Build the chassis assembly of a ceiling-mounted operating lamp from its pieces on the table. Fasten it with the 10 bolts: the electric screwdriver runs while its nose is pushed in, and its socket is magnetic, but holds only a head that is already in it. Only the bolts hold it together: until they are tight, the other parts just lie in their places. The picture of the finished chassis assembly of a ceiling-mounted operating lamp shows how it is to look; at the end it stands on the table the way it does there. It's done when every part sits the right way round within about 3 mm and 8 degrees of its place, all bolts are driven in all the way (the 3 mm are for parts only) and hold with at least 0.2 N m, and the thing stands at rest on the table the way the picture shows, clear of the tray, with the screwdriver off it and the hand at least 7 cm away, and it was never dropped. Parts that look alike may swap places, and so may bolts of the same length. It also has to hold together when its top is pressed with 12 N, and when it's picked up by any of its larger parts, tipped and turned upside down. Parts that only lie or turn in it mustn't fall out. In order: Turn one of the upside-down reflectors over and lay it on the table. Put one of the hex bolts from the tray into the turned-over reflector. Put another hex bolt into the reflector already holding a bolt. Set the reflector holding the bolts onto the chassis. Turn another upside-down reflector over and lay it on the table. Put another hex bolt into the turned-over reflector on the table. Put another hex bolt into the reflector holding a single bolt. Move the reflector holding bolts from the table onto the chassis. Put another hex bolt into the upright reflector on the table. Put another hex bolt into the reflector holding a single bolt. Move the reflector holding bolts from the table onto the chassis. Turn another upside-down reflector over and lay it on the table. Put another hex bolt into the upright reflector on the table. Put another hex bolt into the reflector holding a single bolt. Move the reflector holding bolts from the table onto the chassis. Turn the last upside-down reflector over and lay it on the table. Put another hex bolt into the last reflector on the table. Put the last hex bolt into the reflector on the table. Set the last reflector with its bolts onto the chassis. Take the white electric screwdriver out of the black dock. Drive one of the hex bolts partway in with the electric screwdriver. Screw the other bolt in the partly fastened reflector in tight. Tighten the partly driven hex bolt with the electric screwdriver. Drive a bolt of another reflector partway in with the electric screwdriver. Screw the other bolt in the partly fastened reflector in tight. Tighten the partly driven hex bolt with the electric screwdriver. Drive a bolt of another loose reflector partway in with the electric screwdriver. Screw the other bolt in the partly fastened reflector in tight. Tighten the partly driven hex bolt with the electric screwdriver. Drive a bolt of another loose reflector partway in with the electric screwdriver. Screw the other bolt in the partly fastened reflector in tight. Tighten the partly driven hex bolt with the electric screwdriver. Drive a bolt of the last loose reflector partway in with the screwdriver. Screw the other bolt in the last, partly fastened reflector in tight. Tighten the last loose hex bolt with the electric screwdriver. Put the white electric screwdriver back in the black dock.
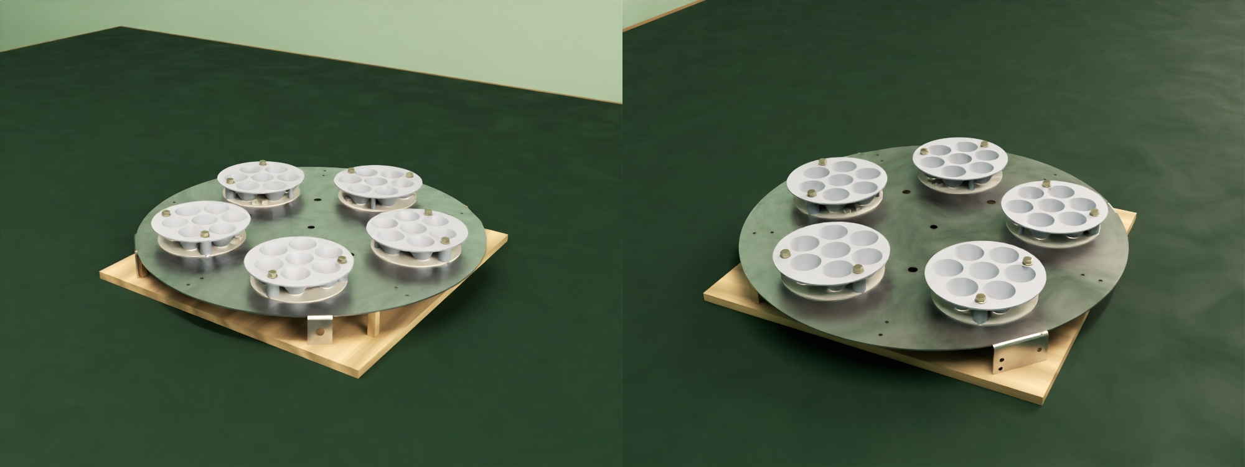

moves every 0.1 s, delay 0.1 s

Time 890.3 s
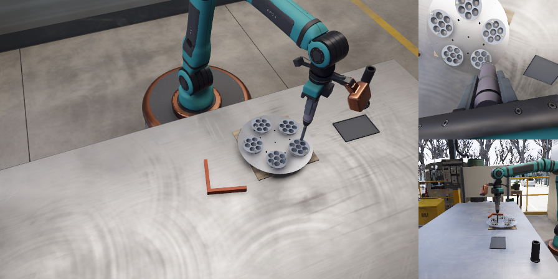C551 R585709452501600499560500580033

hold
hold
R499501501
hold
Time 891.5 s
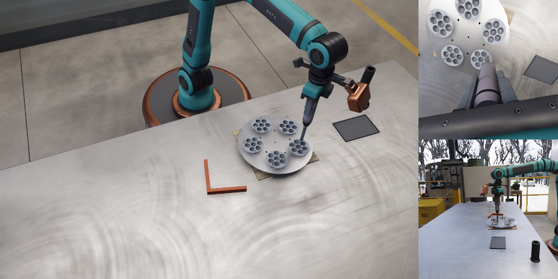C551 R585710452501600499560500580033

R499502501
hold
hold
hold
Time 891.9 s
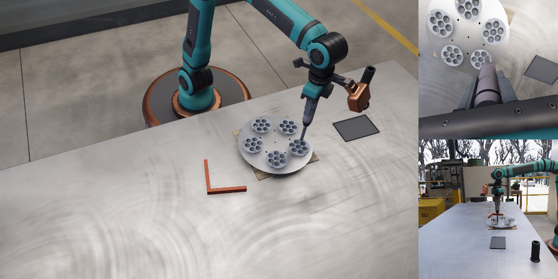C551 R585710452501600499560500580033

hold
hold
hold
hold
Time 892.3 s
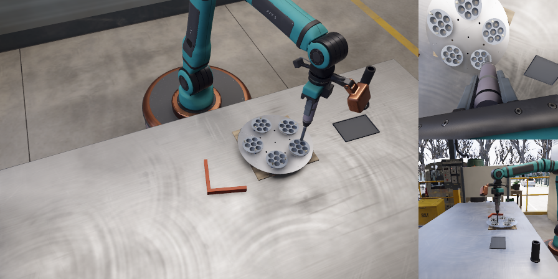C551 R585710452501600499560500580033

hold
hold
hold
hold
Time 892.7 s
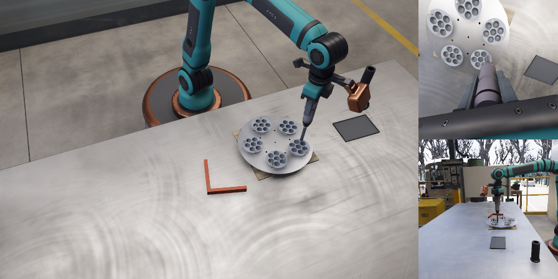C551 R585710452501600499560500580033

hold
hold
hold
hold
